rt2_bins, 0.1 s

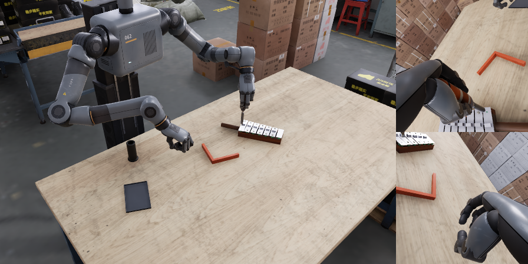R 499 -156 133, 0 0 -100, 87 49 -1, 3, tips 17 33 107, 25 60 109, 6 44 75, -13 41 67. L 530 231 187, -3 2 -100, -71 71 4, 21, tips 17 -27 123, 25 -63 125, 6 -65 125, -14 -43 56. Base. Camera 1245 -891 991, -53 60 -59, 75 66 -1

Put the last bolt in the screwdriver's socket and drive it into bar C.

0 128 128 128 128 128 128 249 128 128 128 128 128 128 128 128 128 128 128 128 128 128 128 128 128 128 239 128 128 128 128 128 128 128 128 128 128 128 128 128 128 128
